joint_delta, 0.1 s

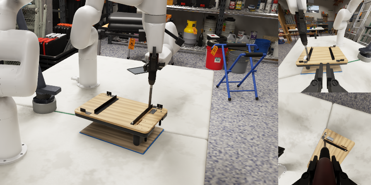R joints -75 -28 97 98 29 78 3, 472 -8 282, 2 2 -100, 25 -97 -1, 33. L joints -1 14 -11 129 64 98 -148, 420 172 203, -26 -95 -18, -97 26 0, 8. Camera 670 -1010 610, -22 89 -40, 96 26 5

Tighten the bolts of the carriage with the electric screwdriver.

R499500500498500502500467 L500500500500500500500501
